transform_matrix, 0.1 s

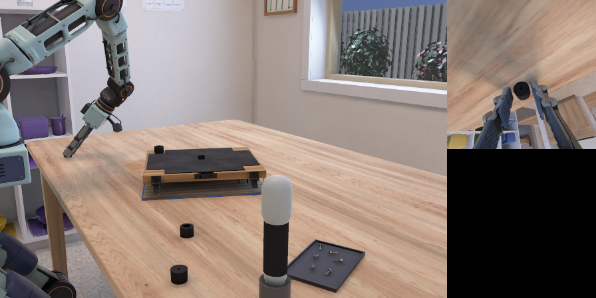R 280 372 28, -56 32 -76, -50 -87 0, 36. Base. Camera 5 -1142 375, 48 84 -24, 87 -50 -1
matrix: 0.663 -0.498 -0.559 0.280 -0.381 -0.867 0.320 0.372 -0.644 0.001 -0.765 0.028; gripper: 0.036
base: 0.000 0.000 0.000

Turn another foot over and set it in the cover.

matrix: 0.726 -0.498 -0.474 0.278 -0.418 -0.867 0.271 0.373 -0.546 0.001 -0.838 0.029
